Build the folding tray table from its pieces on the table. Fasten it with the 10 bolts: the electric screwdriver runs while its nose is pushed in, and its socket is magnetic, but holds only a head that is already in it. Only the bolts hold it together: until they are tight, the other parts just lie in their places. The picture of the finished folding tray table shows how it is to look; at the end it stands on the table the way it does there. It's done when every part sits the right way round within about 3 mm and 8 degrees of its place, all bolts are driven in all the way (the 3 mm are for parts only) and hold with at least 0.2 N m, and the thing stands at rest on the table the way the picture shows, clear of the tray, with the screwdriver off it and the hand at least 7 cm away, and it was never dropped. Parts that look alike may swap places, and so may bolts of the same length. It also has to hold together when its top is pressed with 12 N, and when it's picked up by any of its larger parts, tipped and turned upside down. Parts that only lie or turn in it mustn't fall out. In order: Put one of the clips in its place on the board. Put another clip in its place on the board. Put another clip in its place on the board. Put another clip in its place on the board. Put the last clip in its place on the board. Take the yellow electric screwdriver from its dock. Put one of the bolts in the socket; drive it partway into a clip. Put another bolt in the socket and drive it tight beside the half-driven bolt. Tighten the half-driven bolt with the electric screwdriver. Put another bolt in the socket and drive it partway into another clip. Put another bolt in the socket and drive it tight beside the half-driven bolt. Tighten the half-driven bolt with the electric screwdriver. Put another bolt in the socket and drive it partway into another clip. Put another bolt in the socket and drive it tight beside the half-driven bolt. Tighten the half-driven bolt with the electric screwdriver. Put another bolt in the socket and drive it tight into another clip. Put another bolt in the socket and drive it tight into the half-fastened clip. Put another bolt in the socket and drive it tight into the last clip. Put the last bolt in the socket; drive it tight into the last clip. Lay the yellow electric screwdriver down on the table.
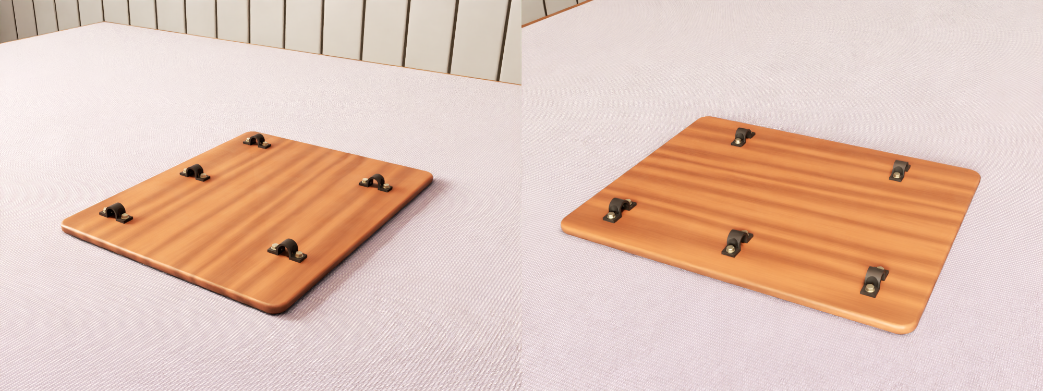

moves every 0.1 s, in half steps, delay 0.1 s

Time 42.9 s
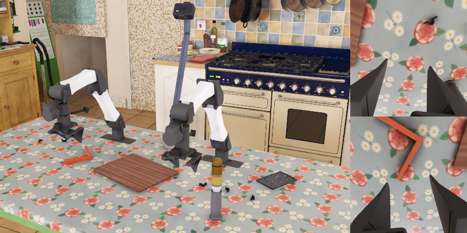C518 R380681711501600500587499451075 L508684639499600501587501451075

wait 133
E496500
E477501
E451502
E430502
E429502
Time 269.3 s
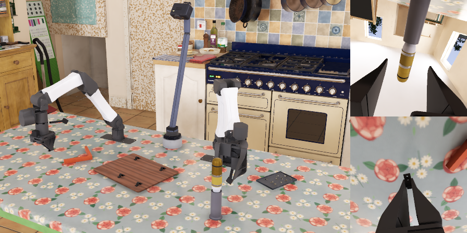C518 R349695719492599492585502448011 L541675606455504411589499455075

R578478428494508502500
R579480432494510502500
R583482437494510502500
R587482442493510501500
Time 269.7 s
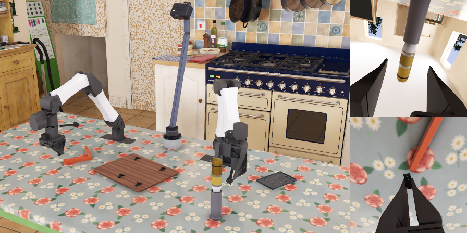C518 R368695705493599490581500442011 L541675606455504411589499455075

R589482447493508501500
R590484455493508501500
R593490459494510499500
R596492462496510498500
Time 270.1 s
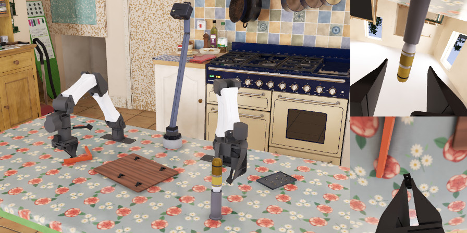C518 R383694696494599488578497438011 L541675606455504411589499455075

R599490465496510498500
R602490470494508499500
R602490476494508499500
R594494482496508498500
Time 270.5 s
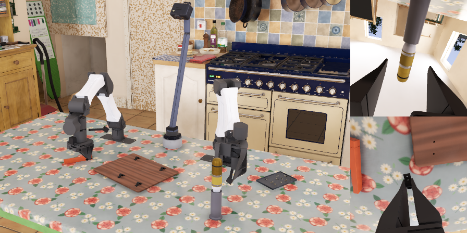C518 R404694689496599487574494433011 L541675606455504411589499455075

R582498487496508498500
R560512492497506500500
R534536498500504500500
R514548501
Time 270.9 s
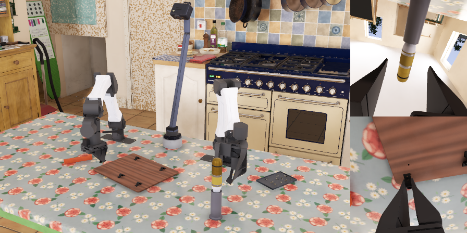C518 R418696687498599487571492430011 L541675606455504411589499455075

R506544501501500502500
R501534502
hold
hold
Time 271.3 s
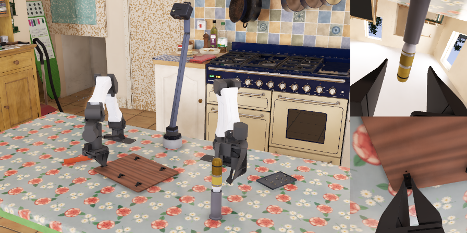C518 R419701687498599486570491430011 L541675606455504411589499455075

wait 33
R501518504
R501520504
R501520504
R503520503
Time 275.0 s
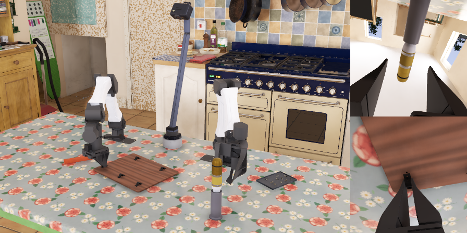C518 R419702687498599486571492430011 L541675606455504411589499455075

R503520503
R503520503
hold
hold
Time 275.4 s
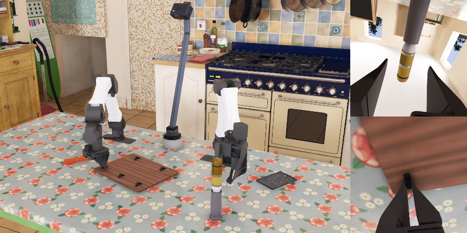C518 R419703687498599486571492430011 L541675606455504411589499455075

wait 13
R501512502503500500500
R500516503504500499500
R503518503506500501500
R503518503506500501500
R500516503
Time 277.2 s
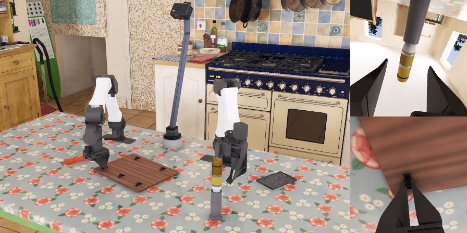C518 R419704688498599487571493430011 L541675606455504411589499455075

R503516503
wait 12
R501512502
R500504500500500500511
R502500499
hold
hold
